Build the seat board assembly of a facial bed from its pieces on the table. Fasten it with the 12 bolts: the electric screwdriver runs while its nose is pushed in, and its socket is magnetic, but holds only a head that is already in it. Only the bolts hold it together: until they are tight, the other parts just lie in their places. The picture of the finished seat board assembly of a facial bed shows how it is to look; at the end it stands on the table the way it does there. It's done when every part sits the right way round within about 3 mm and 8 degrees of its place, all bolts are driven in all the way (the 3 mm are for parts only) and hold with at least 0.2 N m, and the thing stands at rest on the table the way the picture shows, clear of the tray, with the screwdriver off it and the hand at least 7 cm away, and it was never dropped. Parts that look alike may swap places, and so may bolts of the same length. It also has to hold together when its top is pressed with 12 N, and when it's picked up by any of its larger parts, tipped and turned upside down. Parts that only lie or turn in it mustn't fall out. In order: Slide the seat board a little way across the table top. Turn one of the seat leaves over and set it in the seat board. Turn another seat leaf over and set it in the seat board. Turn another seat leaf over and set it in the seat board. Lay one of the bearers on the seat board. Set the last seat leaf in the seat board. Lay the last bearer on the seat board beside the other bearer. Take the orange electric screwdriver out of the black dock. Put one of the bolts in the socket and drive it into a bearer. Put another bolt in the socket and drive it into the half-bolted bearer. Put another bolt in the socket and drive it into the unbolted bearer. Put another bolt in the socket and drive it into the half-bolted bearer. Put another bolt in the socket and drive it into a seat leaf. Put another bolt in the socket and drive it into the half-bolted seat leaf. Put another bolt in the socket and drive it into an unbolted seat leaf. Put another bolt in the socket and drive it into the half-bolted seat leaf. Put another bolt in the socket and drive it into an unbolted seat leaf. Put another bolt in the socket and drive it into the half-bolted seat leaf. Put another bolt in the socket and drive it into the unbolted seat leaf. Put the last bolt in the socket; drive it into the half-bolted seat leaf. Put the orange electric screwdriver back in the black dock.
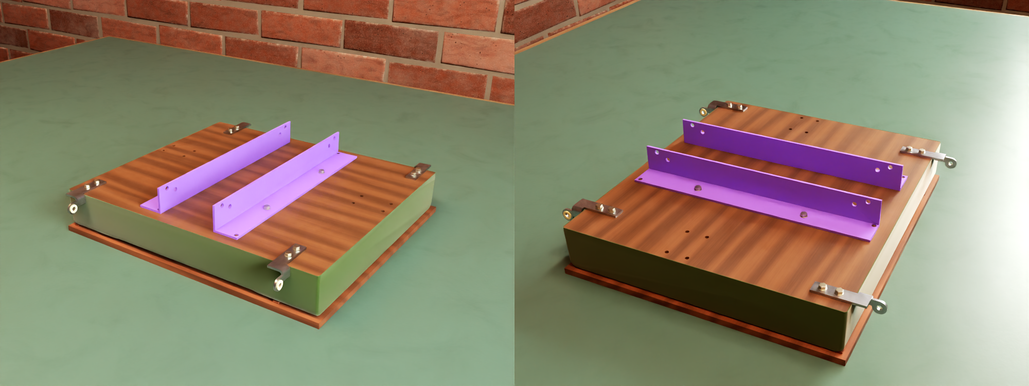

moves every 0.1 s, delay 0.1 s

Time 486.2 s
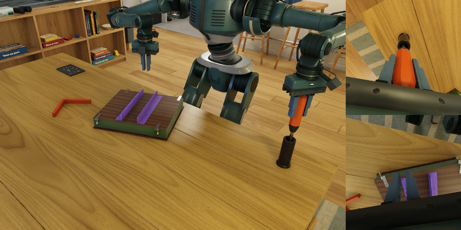C532 R472631558501600501596500472011e432588621 L597616438501600499403501476031e648565492

L502454500
L502464503
L502478509
L504496521
L505509533e517520518
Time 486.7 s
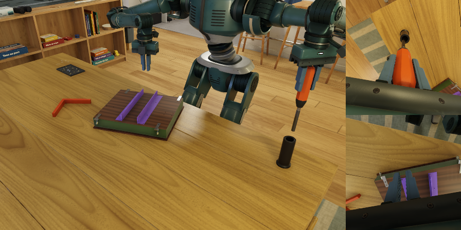C532 R472631558501600501596500471011e432588621 L598596440501600499403501477031e647563491

L507517542
L507520546e519528527
L505521548
L504522547e518516533
R500501500 L505522545e519505536
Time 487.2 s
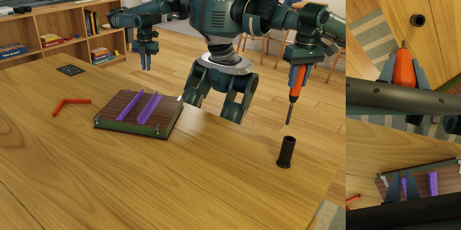C532 R472631558500600501596500471011e431589621 L601604462501600498403500477031e657575504

L506520541e517498535
L505515531e513496527
L503508518
L501503508
hold
